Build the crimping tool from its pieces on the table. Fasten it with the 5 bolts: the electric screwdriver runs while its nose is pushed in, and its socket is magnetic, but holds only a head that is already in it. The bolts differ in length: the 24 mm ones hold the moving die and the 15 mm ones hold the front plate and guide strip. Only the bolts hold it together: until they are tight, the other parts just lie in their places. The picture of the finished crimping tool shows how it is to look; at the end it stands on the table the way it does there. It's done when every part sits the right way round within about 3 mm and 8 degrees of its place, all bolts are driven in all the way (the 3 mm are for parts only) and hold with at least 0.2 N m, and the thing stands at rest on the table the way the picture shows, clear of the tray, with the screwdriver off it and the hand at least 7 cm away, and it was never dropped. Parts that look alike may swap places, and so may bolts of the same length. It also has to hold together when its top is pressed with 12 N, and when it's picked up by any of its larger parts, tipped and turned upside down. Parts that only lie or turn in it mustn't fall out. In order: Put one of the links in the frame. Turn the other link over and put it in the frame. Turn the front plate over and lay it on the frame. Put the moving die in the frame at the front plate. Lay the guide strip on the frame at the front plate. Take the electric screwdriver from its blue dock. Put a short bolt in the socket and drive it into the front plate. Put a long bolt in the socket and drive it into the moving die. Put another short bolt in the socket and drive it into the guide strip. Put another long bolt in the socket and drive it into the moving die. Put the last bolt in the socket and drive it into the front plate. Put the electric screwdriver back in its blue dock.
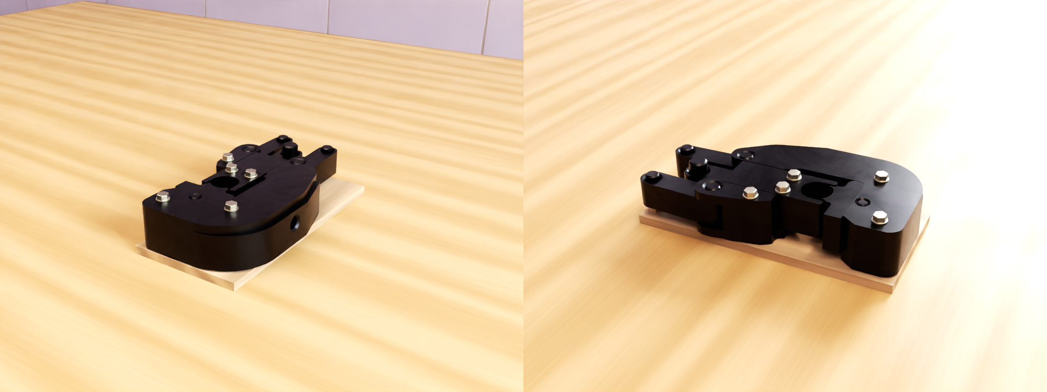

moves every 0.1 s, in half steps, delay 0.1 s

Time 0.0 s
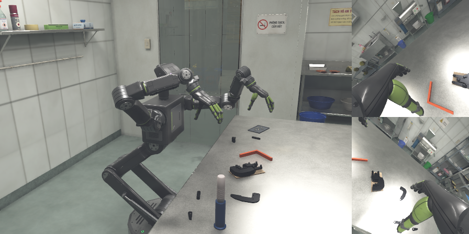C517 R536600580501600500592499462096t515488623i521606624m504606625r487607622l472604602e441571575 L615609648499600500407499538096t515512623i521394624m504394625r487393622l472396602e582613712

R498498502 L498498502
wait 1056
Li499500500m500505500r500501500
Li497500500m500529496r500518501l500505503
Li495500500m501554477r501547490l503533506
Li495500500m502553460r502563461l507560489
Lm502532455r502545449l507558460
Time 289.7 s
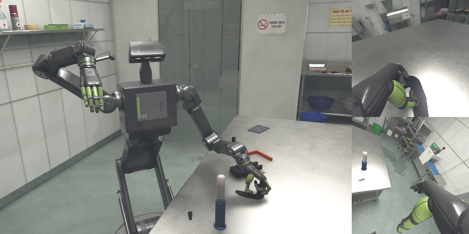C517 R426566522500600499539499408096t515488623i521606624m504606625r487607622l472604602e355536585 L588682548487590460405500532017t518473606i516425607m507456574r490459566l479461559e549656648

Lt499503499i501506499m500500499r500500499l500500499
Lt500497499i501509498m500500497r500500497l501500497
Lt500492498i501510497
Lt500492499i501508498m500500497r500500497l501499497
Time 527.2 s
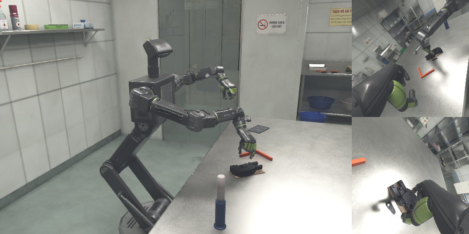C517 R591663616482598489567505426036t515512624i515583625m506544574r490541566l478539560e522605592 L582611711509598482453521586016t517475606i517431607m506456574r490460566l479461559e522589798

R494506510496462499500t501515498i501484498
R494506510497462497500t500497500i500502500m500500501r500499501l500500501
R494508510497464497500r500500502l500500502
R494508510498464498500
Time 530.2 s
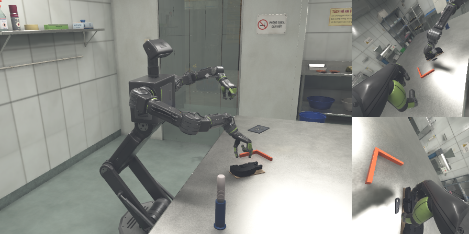C517 R589668622498597474599499488034t515513624i515581625m506544574r491540566l479539559e515606580 L582611711509598482453521586016t517475606i517431607m506456574r490460566l479461559e522589798

R495532497
R495534497
R496530499
R498524498
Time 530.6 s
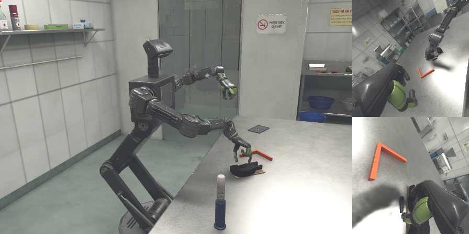C517 R589674621498597474599499488034t515513624i515581625m506544574r491540566l479539559e514609581 L582611711509598482453520586016t517475606i517431607m506456574r490460566l479461559e522589798

R498518498
R498512498
R498506500e503498503
R498502500
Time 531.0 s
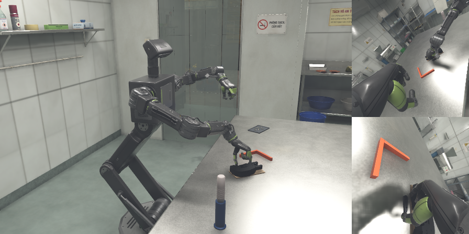C517 R589679621498597474599499488034t515513624i515581625m506544574r491540566l479539559e514611582 L582611711509598482453520586016t517475606i517431607m506456574r490460566l479461559e522589798

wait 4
R498498498
R498500498
R498502498
R498504498
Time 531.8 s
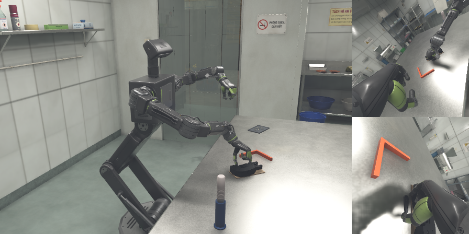C517 R589679621498597474599499488034t515513624i515581625m506544574r491540566l479539559e514611582 L582611711509598482453520586016t517475606i517431607m506456574r490460566l479461559e522589798

R498504500
R498504498
R498504498
R498498498
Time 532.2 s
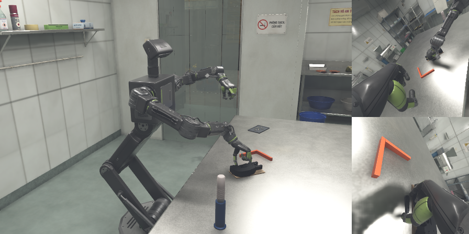C517 R589680621499597474599498488034t515513624i515580625m506544574r491540566l479539559e514612582 L582611711509598482453521586016t517475606i517431607m506456574r490460566l479461559e522589798

hold
hold
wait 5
Rt500506500i500495500
hold
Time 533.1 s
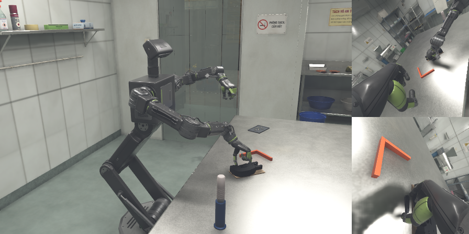C517 R589680621498597474599499488034t515513624i515581625m506544574r491540566l479539559e514612582 L582611711509598482453520586016t517475606i517431607m506456574r490460566l479461559e522589798

R498496498i500495500
Rt500504500i500495500
Rt500504500i500495500
Ri500495500
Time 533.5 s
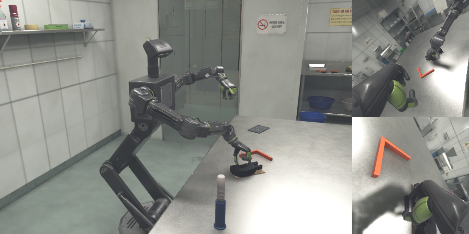C517 R589680621498597474599499488025t515519624i515574625m506544574r491540566l479539559e514611582 L582611711509598482453521586016t517475606i517431607m506456574r490460566l479461559e522589798

Rt500504500i500495500
Rt500504500i500495500
Rt500504500i500501500
Rt500504500
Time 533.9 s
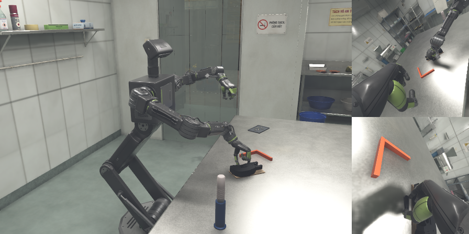C517 R589680621498597474599499488018t515523624i515569625m506544574r491540566l479539559e514611582 L582611711509598482453520586016t517475606i517431607m506456574r490460566l479461559e522589798

R496498499t500504500
R484498500t500499500i500499500
R469498501t500503499i500494499m500500499r499500499l500500499
R462500504t500504499i500492499m500500497r500500497l500500497
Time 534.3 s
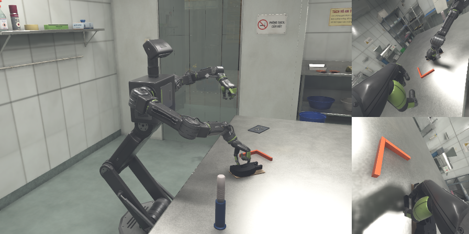C517 R587679621499597474599498488017t515526624i515572626m506544574r491540566l479539559e513612580 L582611711509598482453521586016t517475606i517431607m506456574r490460566l479461559e522589798

R460500505r500500497
R460500505i501495499m500500497r500500497
R458502503t500502499m500500497r500500497l500500498
R458502503t500501500m500500497l500501498
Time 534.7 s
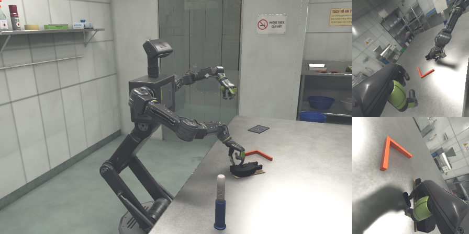C517 R579679622499597474599498488010t515530623i515567625m507544571r490540562l479539557e510613577 L582611711509598482453521586016t517475606i517431607m506456574r490460566l479461559e522589798

R458502503t500501500m500500497r500501498l500501498e492500490
R460502505m500500497r500501498l500501498
R464502504
R476502501r499501499
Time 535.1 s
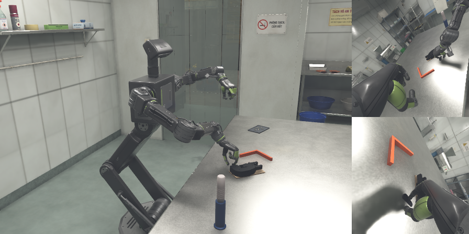C517 R572679623499597474599498488009t516531623i516566625m507544567r490541560l479540554e508613575 L582611711509598482453521586016t517475606i517431607m506456574r490460566l479461559e522589798

hold
hold
hold
hold
hold
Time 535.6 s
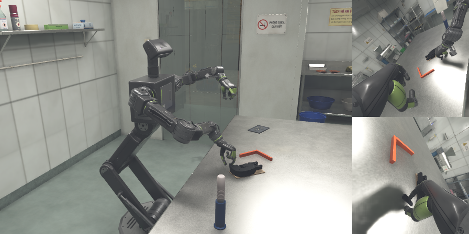C517 R570679624499597474599498488009t516531623i516566625m507544566r490541559l478541553e507613574 L582611711509598482453520586016t517475606i517431607m506456574r490460566l479461559e522589798

Rt500497500i500499500m500500501r500500501l501500501
Rt500490501i500506501m500500504r501499503l501499502
Rt500484501i500512501m500500505r501497504l501498503
Rt500485501i500514501m500500503r500498504l501498503
Ri500514500m500500505r500499503l500499503
Ri500508500
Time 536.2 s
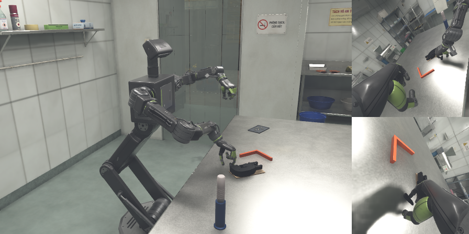C517 R569680624499597474599498488030t515516624i515578626m507544571r490539563l479538557e507613574 L582611711509598482453521586016t517475606i517431607m506456574r490460566l479461559e522589798

Ri500502500r500501502l500501502
Ri500498500
Rt500499500
hold
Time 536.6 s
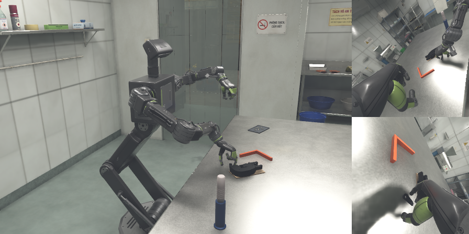C517 R569680624498597474599499488034t515513624i515581625m507543574r490540566l479539559e507613574 L582611711509598482453520586016t517475606i517431607m506456574r490460566l479461559e522589798

R498490498
R498478498
R498460498
R498446498
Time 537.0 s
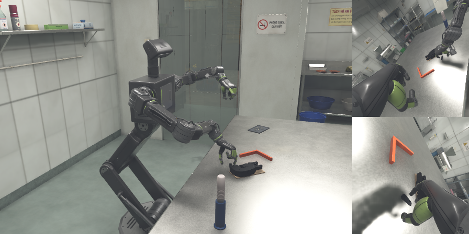C517 R569675624498597474599498488034t515513624i515581625m507543574r490540566l479539559e508612573 L582611711509598482453520586016t517475606i517431607m506456574r490460566l479461559e522589798

R498446498
R498456498e507472494
R498470498
R498486498
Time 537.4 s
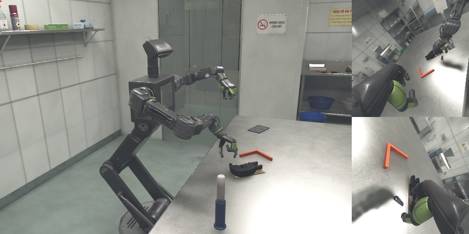C517 R569666624499597474599498488034t515513624i515581625m507543574r490540566l479539559e508606572 L582611711509598482453521586016t517475606i517431607m506456574r490460566l479461559e522589798

hold
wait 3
Ri500501500
Rt500495501i500506501
Rt500486501i500515501
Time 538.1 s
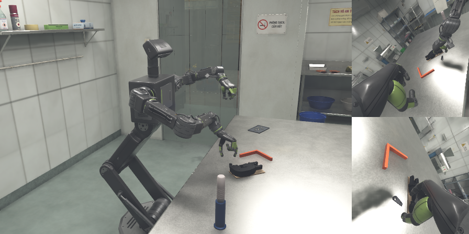C517 R569666624498597474599499488036t515512625i515582626m507543574r490540566l479539559e508606572 L582611711509598482453520586016t517475606i517431607m506456574r490460566l479461559e522589798

Rt500479499i500521499
Rt500480498i500518498
hold
hold
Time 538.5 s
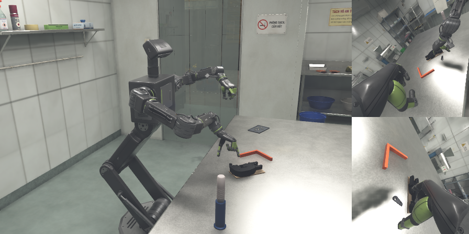C517 R569666624498597474599499488068t515491624i515604624m507543574r490540566l479539559e508606572 L582611711509598482453520586016t517475606i517431607m506456574r490460566l479461559e522589798

hold
hold
Ri500502499
hold
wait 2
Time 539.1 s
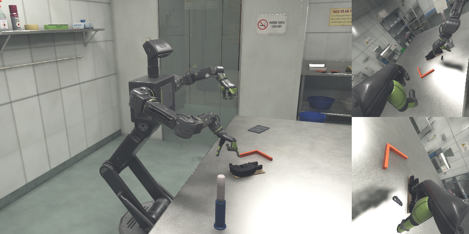C517 R569666624498597474599499488069t515488623i515601625m507543574r490540566l479539559e508606572 L582611711509598482453520586016t517475606i517431607m506456574r490460566l479461559e522589798

hold
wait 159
Le502510498
R497490497 L498504502500496500500t500498500i500501500
R494472493502498500500 L507516511500490502500t501496499i501504499m500500498r500500498l500500499
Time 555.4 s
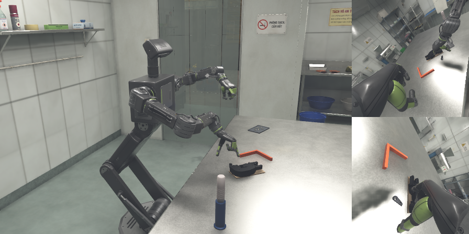C517 R569665623498597474599499488069t515488623i515601625m507543574r490540566l479539559e508605572 L582612712510598482452521585016t517474606i517432607m506456574r490460566l479461559e522591798

R489452480504496499500 L512536524501484506500t501493498i501506498m500500497r500500497l500500497
R479436460505492497500 L517548537502474508500t500501500i500500501m500500501r500500501l500500501
R470430441509488496500 L520558543502468510500m500500502r500500502
R464432428511484495500 L521566540503466512500l500500502
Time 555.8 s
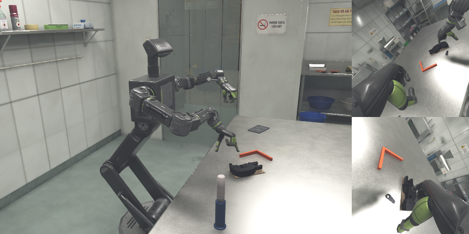C517 R566653616502598479600497494069t515488623i515601625m507543574r490540566l479539559e500599562 L586622719506598484437517576012t517472606i517434608m506457574r490460566l479461559e519601798

R462434422513482495500 L520572536501466512500i500499500
R461436418514482497500 L515580529501466514500
R459436419514484497500 L511586520501464514500
R460434421513484495500 L508590507499466515500
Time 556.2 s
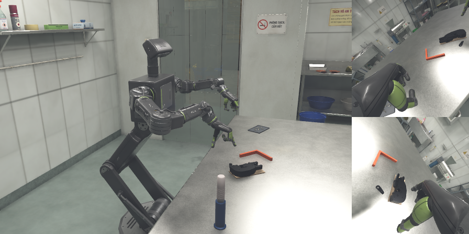C517 R559641601506599487600494505069t515488623i515601625m507543574r490540566l479539559e483593550 L590637725500599485420510559014t517474606i517433608m506456574r490460566l479461560e516606797

R456434422513484495500 L500594490499466515500e512496499
R450434425513482495500e385470483 L494596475499468515500
R442436431511482493500 L491592461497470515500e521548475
R435436437510484492500 L492584444495472513500
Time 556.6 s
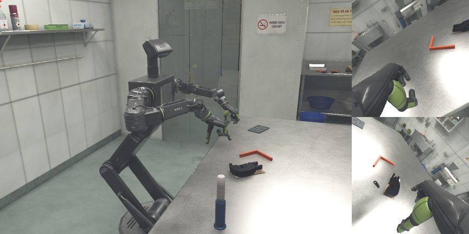C517 R549627585512599498598489517069t515488623i515601625m507543574r490540566l479539559e458587544 L590658722493598483408500538014t517474606i517433608m506456574r490460566l479461560e518607797

R429444446508484492500 L490576426494476512500
R426448453506484490500 L488562417496480509500
R433458464504486491500 L484550409495482507500
R447468475505490493500 L478540402495486505500
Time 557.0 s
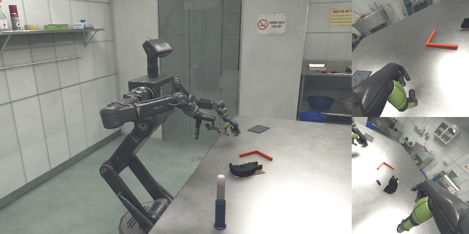C517 R533614573520598505594480528069t515488623i515601625m507543574r490540566l479539559e429584547 L587675703487596476402492520014t517474606i517433608m506456574r490460566l479461560e521633780

R466480485503492497500 L478530400495488503500
L480522402493490504500
R498498500 L482512402492492502500
L480502400494494499500
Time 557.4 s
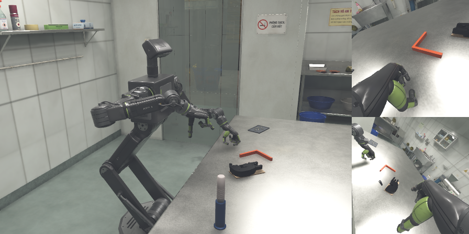C517 R529612571521597507592478531069t515488623i515601625m507543574r490540566l479539559e424583548 L583680684486595471401490514014t517474606i517433608m506456574r490460566l479461560e522645767

L477492398493496497500
L477484398491496496500
L477476398491496496500e508526418
L478468400490496494500
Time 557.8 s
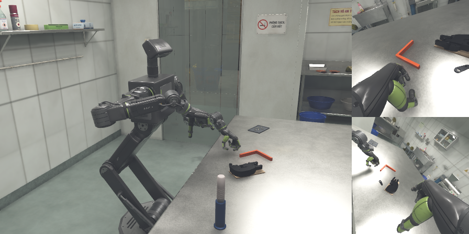C517 R529612571521598507593478531069t515488623i515601625m507543574r490540566l479539559e424583548 L579678661489593466401493511014t517474606i517433608m506456574r490460566l479461560e524653748

L477462405490498494500
L478462411490500494500
L483468424492498493500e511500438
L487476443493498495500e522492460
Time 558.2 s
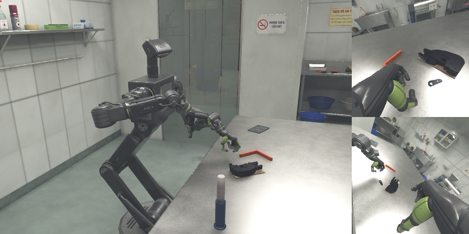C517 R529612571521598507593478531069t515488623i515601625m507543574r490540566l479539559e424584548 L574670638495591459400498509014t517474606i517433608m506456574r490460566l479461560e526656727

L493486467495500497500e520490481
L495494487
hold
L498498502
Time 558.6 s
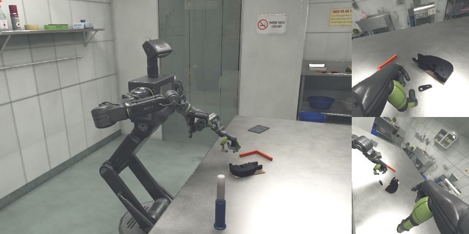C517 R529612571521598507593478531069t515488623i515601625m507543574r490540566l479539559e425584548 L573669634496590457400500509014t517474606i517433608m506456574r490460566l479461560e529655725

hold
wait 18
L500504498
L500518490e503498497
L500532482500502500500e515492501
